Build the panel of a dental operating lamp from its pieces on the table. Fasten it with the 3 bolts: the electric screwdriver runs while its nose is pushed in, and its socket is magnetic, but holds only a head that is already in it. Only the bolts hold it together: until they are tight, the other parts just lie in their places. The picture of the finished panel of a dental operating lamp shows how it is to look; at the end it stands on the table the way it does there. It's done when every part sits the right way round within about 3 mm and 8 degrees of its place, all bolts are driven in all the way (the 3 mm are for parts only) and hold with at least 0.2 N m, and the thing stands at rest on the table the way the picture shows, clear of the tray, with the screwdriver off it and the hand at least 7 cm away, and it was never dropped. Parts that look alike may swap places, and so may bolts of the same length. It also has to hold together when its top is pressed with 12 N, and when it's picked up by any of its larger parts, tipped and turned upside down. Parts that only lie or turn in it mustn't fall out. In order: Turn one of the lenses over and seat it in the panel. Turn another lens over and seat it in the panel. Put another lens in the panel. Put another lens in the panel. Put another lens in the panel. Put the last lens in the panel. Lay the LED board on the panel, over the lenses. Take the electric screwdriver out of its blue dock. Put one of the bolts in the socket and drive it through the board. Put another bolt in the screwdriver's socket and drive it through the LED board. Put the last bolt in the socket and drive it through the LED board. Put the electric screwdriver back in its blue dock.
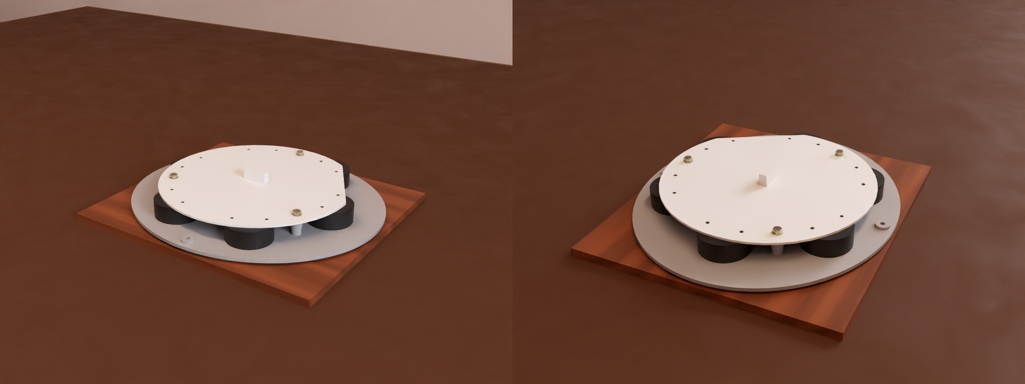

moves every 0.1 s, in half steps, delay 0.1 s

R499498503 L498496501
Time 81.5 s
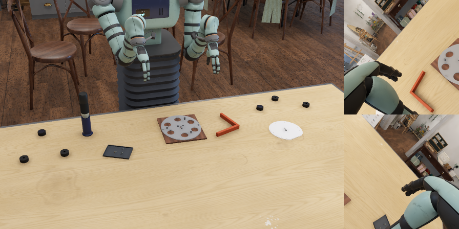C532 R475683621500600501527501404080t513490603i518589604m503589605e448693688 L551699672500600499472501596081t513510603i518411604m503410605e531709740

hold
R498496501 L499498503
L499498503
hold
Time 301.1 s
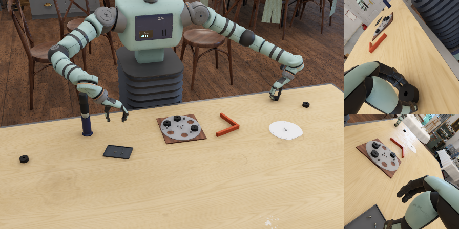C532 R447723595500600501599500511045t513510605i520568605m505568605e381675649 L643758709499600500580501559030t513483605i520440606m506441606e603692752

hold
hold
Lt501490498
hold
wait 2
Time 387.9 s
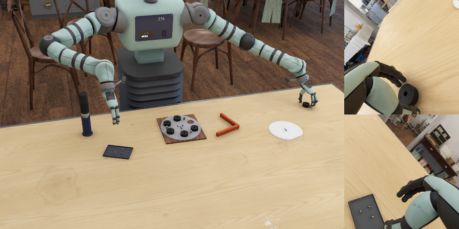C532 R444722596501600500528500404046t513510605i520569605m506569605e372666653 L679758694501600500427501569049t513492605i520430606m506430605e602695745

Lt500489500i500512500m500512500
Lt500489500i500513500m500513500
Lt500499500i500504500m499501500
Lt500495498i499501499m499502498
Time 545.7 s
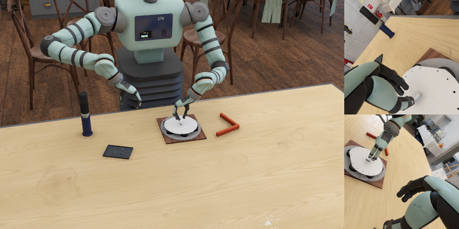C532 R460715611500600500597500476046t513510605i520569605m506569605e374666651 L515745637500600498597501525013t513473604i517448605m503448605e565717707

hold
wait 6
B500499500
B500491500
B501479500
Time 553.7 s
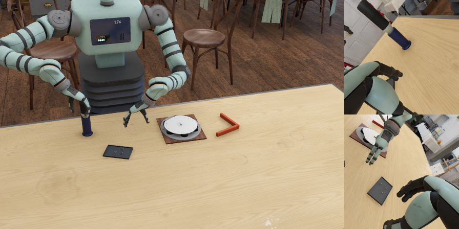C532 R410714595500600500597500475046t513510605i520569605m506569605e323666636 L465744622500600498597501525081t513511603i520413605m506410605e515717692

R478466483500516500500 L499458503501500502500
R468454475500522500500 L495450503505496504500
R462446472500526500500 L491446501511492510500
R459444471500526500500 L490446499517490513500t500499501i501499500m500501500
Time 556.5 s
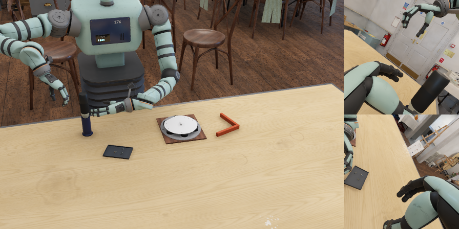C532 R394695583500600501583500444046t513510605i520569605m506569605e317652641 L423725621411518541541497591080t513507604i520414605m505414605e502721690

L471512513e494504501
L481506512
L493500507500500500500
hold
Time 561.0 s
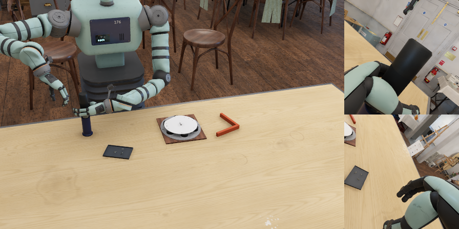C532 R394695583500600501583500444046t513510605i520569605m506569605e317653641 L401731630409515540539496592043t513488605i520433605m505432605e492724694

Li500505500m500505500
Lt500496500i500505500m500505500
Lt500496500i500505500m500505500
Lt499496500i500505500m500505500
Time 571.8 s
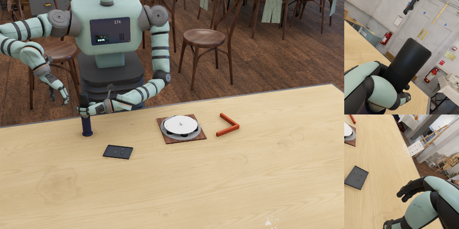C532 R394695583500600501583500444046t513510605i520569605m506569605e317653641 L401730630409516539539496592000t512465603i519450604m505458603e492724694

hold
hold
Lt499489496m500503499
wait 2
L501490502
L499480503
L499464503
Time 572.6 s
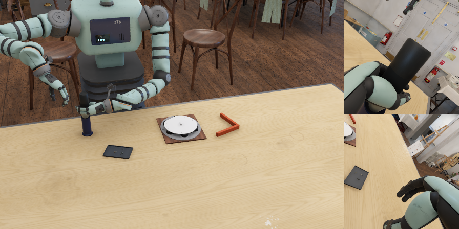C532 R394695583500600501583500444046t513510605i520569605m506569605e317653641 L401730630409515539539495592000t511464603i519450603m505458603e492724694

L502448503t500489496e526484477
L504436502e540472461
L503432501
L503430501
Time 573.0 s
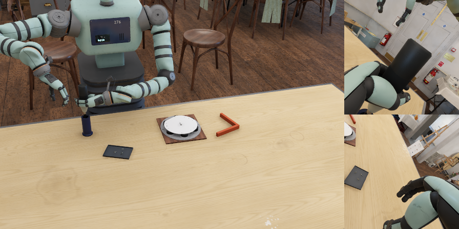C532 R394695583500600501583500444046t513510605i520569605m506569605e317653641 L401719630409515539539496592000t511464603i519450603m505458603e497721689

L503428501t501489496e525468464
L502432503
L500438504
L500450504
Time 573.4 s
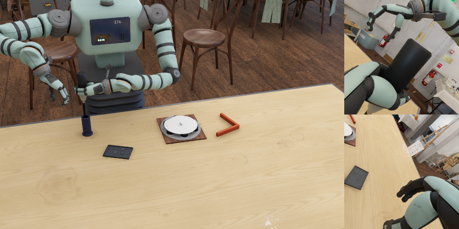C532 R394695583500600501583500444046t513510605i520569605m506569605e317652641 L401704629409515539539495592000t511464603i519450603m505458603e503715682

L500464504
L502478503
hold
hold
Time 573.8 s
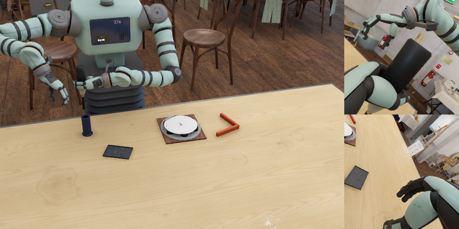C532 R394695583500600501583500444046t513510605i520569605m506569605e317652641 L401698630409515540539496592000t512464603i519450603m505458603e504712679

hold
hold
L501496502499500498500
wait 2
Lt501489496
hold
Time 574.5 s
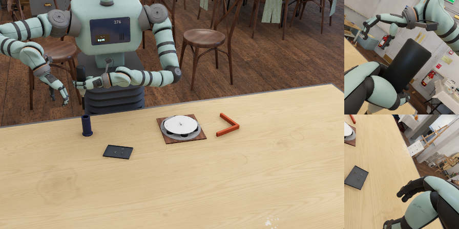C532 R394695583500600501583500444046t513510605i520569605m506569605e317652641 L401698629410516540539496592000t512464603i519450603m505458603e504711679

B500506500
B500517500
B500529500
R514492508499500503500 B500540500
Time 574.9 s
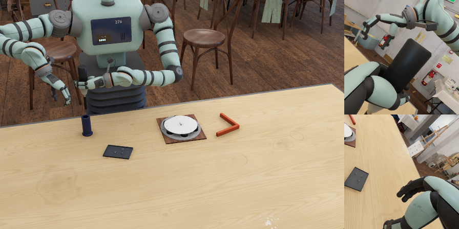C532 R398696584501600501583500444046t513510605i520569605m506569605e321652642 L404699630410516540539495592000t512464603i519450603m505458603e508711680

B500550500
B500556500
B499560500
L497496502 B499563500
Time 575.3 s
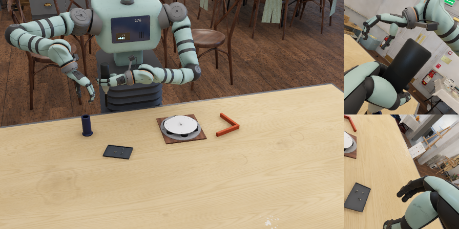C532 R422695591500600501583501444046t513510605i520569605m506569605e341652648 L428698637409515540539496592000t512464603i519450603m505458603e528712686

B500563500
B500560500
L501496502 B500555500
Lt502489496 B500547500
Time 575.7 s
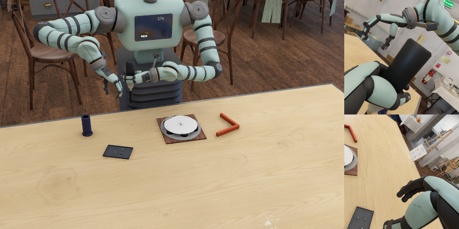C532 R448695599500600501583501444046t513510605i520569605m506569605e367652656 L455698645409515540539496592000t512464603i519450603m505458603e554711693

Li500505498 B500538500
B500527500
Lt501489496i500504499 B500515500
hold
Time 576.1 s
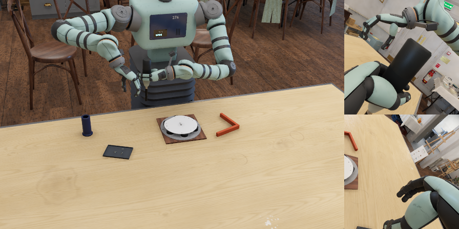C532 R463695603499600501583501444046t513510605i520569605m506569605e383652661 L470698649409515540539496592000t512464603i519451603m505458603e571711698

R493500500
hold
hold
hold
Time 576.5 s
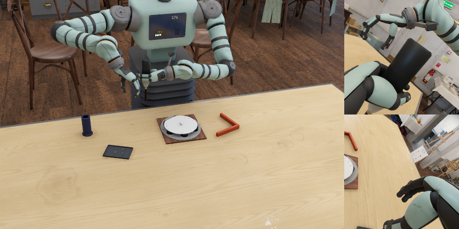C532 R461695603500600501583501444046t513510605i520569605m506569605e385652661 L468698649410516540539495592000t512464603i520450603m505458603e572711698

hold
R502496503
hold
hold
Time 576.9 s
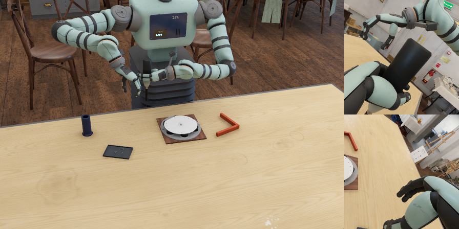C532 R462695603500600501583501444046t513510605i520569605m506569605e385652661 L469698649409516540539496592000t512464603i520450603m505458603e572711698

hold
hold
hold
hold
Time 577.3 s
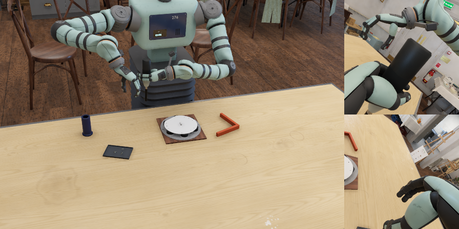C532 R462695603500600501583501444046t513510605i520569605m506569605e385652661 L469698649410516540539496592000t512464603i520450603m505458603e572711698

hold
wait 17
Rt500498500i499503500m500496499
Rt499492501i497509501m499486492 Lt502489496
Rt500485500i495516500m499473478
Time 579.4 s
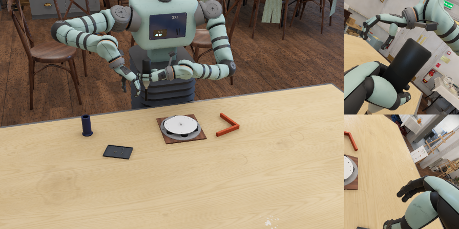C532 R462695603500600501583501444046t513510605i520569605m506568605e385652661 L469698649410516540539496592000t512464603i520450603m505458603e572711698

Rt500483498i495516498m500473465
Rt500487497i495511497m500482469
Rt500492498i498505498m501493479
Ri498504499
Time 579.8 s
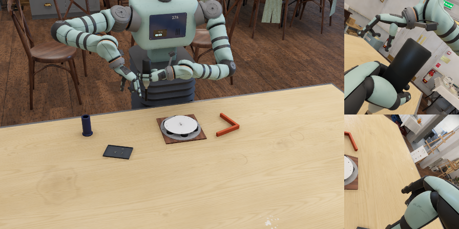C532 R462695603500600501583501444056t513493604i515586605m505538572e385652661 L469698649410516540539496592000t513464603i520450603m505458603e572711698

Rm500500495
Rm500500498
hold
hold
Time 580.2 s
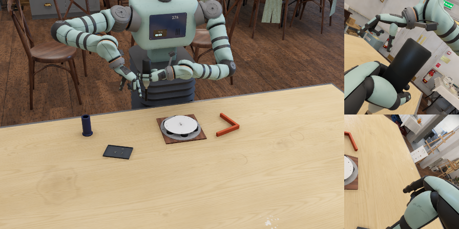C532 R462695603500600501583501444061t513489603i513589604m505537562e385652661 L469698649410516540539496592000t513464603i520450603m505458603e572711698

hold
hold
Lm500504498
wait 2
Lt501489496
hold
R501498502t500503501i500492501
R498508501t500508501i500486494
R494524499t500511497i500484489
R488544491t500511493i500488487
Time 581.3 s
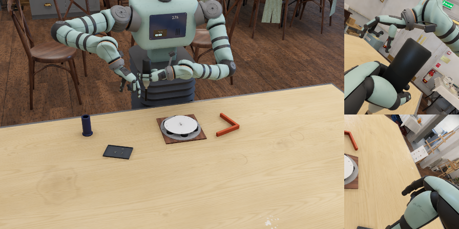C532 R461697602500600501583501444050t513494604i513577602m505537562e385653661 L469698649410516540539496592000t513464603i520450603m505458603e572711698

R482564485500502500500t500512488i500490492
R478578483t500511489i501489497
R471586480498502501500t501512492i502490499
R469590479498504501500t501511496i502488500
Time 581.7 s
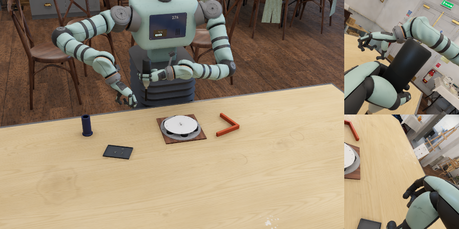C532 R457713598500600502583501444028t513509593i513563592m505537562e384660661 L469698649410516540539496592000t513464603i520450603m505458603e572711698

R469590479t501509499i501489500
R471584483498502501500t501510500i500495500
R474576485498502501500i500496500
R482564485498502501500t501507500
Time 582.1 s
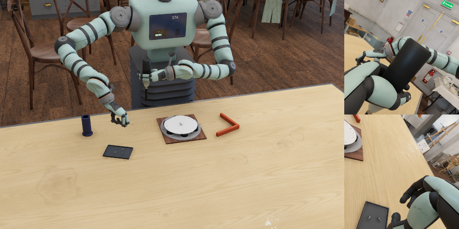C532 R450733593500600502581501442011t514521591i515553592m505537562e386670662 L469698649410516540539496592000t513464603i520450603m505458603e572711698

R487554487498502501500t500503500i500499500
R488548491t500499498i501495498m500500499
R486544492498502501500t500503497i501492496m500500497
R489540493t501507496i502489495
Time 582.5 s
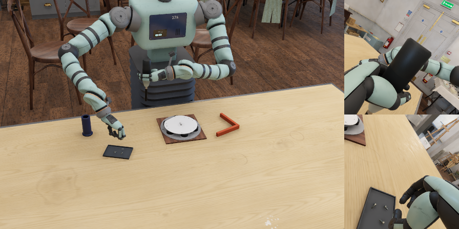C532 R446746590500600502581501441006t514525590i515550591m505536562e389678662 L469698649410516540539496592000t513464603i520450603m505458603e572711698

R491534494t501508497m500500497
R492522495498502501500t501506498i501496498m500500497
R496512498t499498502i498508504m500500502
Rm500500504
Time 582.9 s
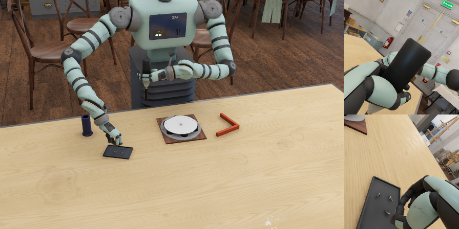C532 R444754588500600501580501440000t515532587i517542587m505537558e391684662 L469698649410516540539496592000t513464603i520450603m505458603e572711698

Rt499497503
R500496504
hold
R501496502
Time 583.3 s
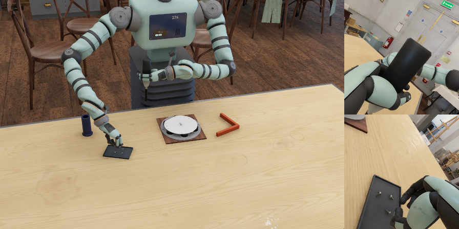C532 R444754588500600501580501440002t514528590i515550591m505536562e392684662 L469698649410516540539496592000t513464603i520450603m505458603e572711698

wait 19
Lm500503499
hold
hold
Lm499504498
hold
hold
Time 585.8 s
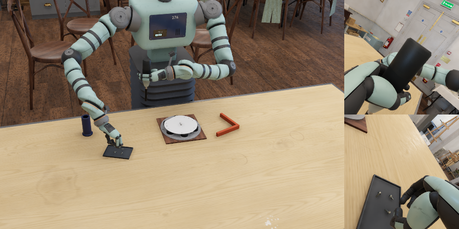C532 R444754588500600501580501440002t514528591i515550591m505536562e392684662 L469698649410516540539496592000t513464603i520450603m505458603e572711698

hold
Lm500503499
hold
hold
Lt500490496
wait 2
Lm500504498
hold
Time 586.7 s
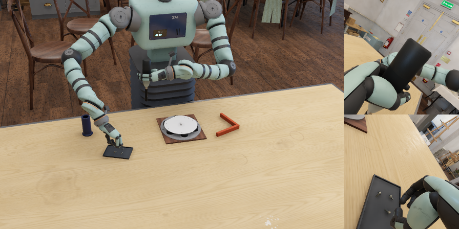C532 R444754588500600501580501440002t514528591i515550591m505536562e392684662 L469698649410516540539496592000t512464602i520450603m505458604e572711698

Lt501490497
hold
hold
Lt501489496
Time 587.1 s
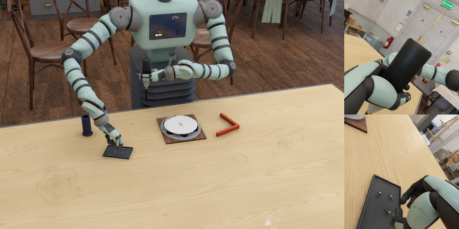C532 R444754588500600501580501440002t514528591i515550591m505536562e392684662 L469698649410516540539496592000t512465603i520450603m505458603e572711698

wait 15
Lt502489496
hold
hold
Lt501489496
R502504503
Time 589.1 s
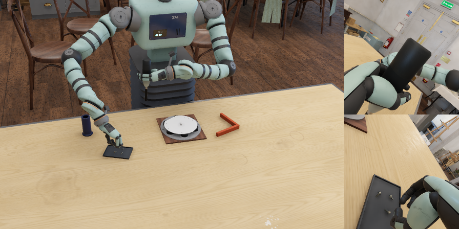C532 R444754588500600501580501440002t514528591i515550591m505536562e392684662 L469698649410516540539496592000t513464603i520450603m505458603e572711698

R501514506500502500500
R501524506
R501528506499502498500
R501524506
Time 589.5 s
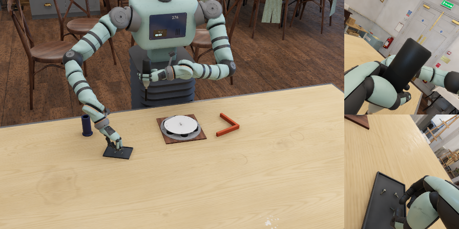C532 R444759589500600501580501439002t514528591i515550591m505536562e393686662 L469698649410516540539496592000t513464603i520450603m505458603e572711698

R500516504
R502510503
R502506503
R502502503
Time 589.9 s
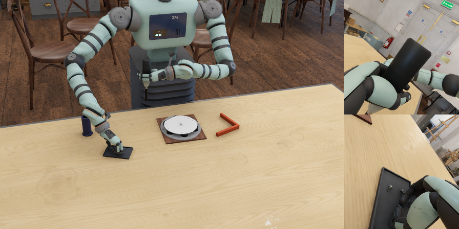C532 R444763589501600501579500439002t514529590i515550591m505536562e394690663 L469698649410516540539496592000t513464603i520450603m505458603e572711698

Ri500501501
hold
Rt501500500
R500502504t501500501
Ri499502502
Li500503499
hold
Ri499503502
Rt501499501
hold
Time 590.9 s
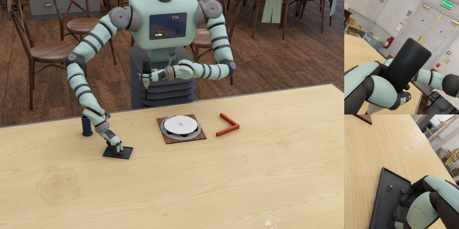C532 R444763589501600500579499439001t515529590i515550591m505536562e395690663 L469698649410516540539496592000t513464603i520451603m505458603e572711698

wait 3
Rt501498501i499504502
hold
hold
Ri499504503
hold
Rt500498502
hold
hold
R500500504i499504503
Rt499498501
hold
Rt499501501i499501502
Rt500505500i501495501
Ri501495500
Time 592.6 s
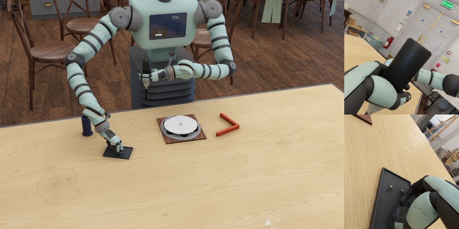C532 R444762589501600500579499439001t514529591i515550592m505536562e394690663 L469698649410516540539496592000t513464603i520451603m505458603e572711698

Rt500505499i501494499
Rt500504499i500495499
hold
Rt500500499i500499500
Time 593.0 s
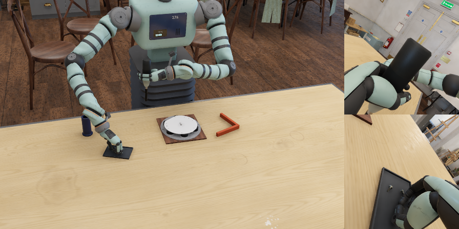C532 R444763589501600501579500439000t514533591i516544591m505536562e394690663 L469698649410516540539496592000t513464603i520451603m505458603e572711698

Rt500501499i500498499m500500498 Li499502500
Rm500500497
hold
Rm500500497 Li500504499
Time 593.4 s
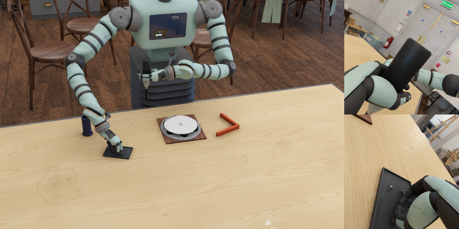C532 R444763589501600501579500439000t514533590i516544591m505537560e394690663 L469698649410516540539496592000t513464603i519450603m505458603e572711698

hold
Rm500500498
hold
R500496504 Li499503499
R500490504
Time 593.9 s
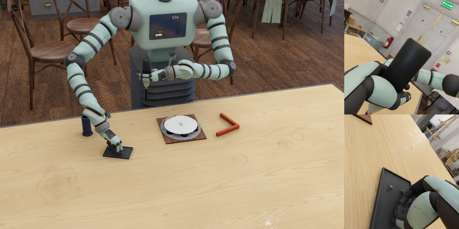C532 R444763589501600501579500439000t514533590i516544591m505537557e394690663 L469698649410516540539496592000t513464603i520450603m505458603e572711698

R499482503m500500501
R502476503t500501500
R502478503
R501484502m500500501
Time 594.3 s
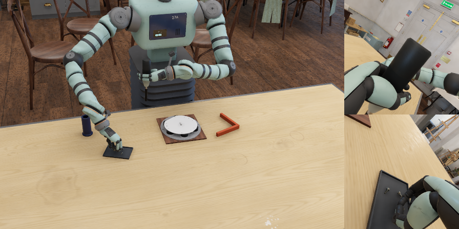C532 R444760589501600501579500439000t514533590i516544591m505536558e393688663 L469698649410516540539496592000t513464603i519450603m505458603e572711698

hold
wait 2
Ri500499499
Rm500500501
hold
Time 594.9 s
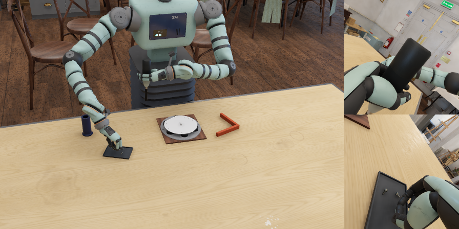C532 R444759589501600501579500439000t514533590i516544592m505536559e393687663 L469698649410516540539496592000t513464603i519450603m505458603e572711698

hold
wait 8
R502492503 L503496501
R502490503 L504494495500496500500
R504486502 L507492484503492501500
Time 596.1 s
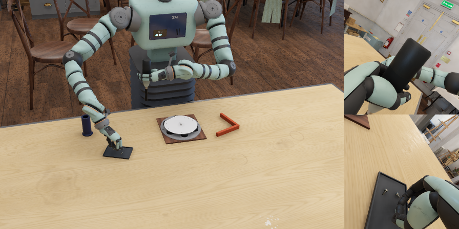C532 R444758589501600501579500439000t514533590i516544591m506536559e392687663 L469698649410515540539496592000t513464603i519450603m505458603e572711698

R504480502498498501500e497486495 L511490472503490501500
R505472504496494500500 L517488459504484502500
R510464505492490498500 L522488449507478503500t500489496
R514460508489486497500 L527488437507474503500
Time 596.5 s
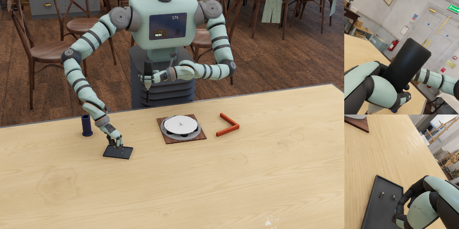C532 R445755589500600499581499441000t514533590i516544591m506536559e391684662 L471697642406513532532493595000t513464603i519450603m505458603e572711697

R517456508487482498500 L529486426508472502500m499504498
R520454509485478498500 L533488421509468504500e492484484
R521454508479474496500t501500500 L535492420509466504500e494484483
R524454509479472496500 L533496421509468504500e493482481
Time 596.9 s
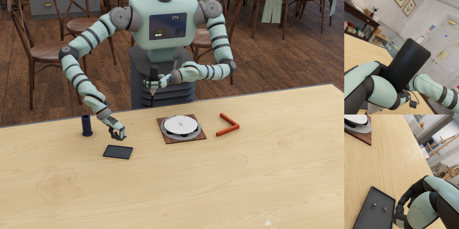C532 R448746590503599489588492452000t514533590i516544591m506536559e388681664 L477695625401509513512487598000t512464603i519450603m504458603e571708695

R526454508479472496500 L533498421509468504500e486486481
R526452508479474496500t499500500 L535500424509466504500t501490496
R522456510479474496500 L533504428509468504500
R523460511479472496500 L528506438508472502500
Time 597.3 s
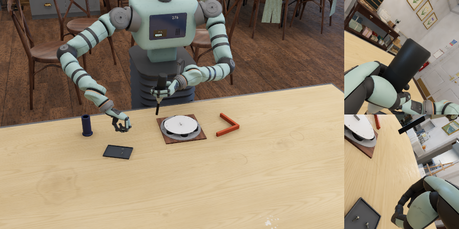C532 R455735591510596472596483477000t515533591i516544591m506536559e386681666 L486696604401505487486479597000t512464602i519450603m504458603e566706691

R529466513479472496500 L522506449507476500500
R533472512479474496500 L516508462506480501500
R538476512478474495500 L512510474503486501500
R542482511478472495500 L508508486502490499500
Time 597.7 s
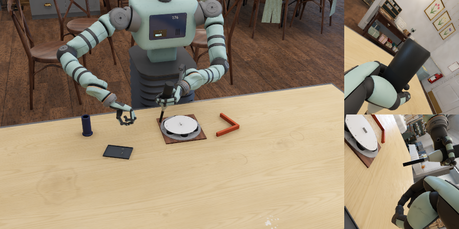C532 R460729593519590461598479498000t514533591i516544591m506536559e386683667 L490698593404504473473474593000t512463602i519450603m504458603e561706690

R544488510479472496500i500499500 L502504496
R545494512479474496500 L502500499
R545498512479474496500 L501498502
R545504512479472496500
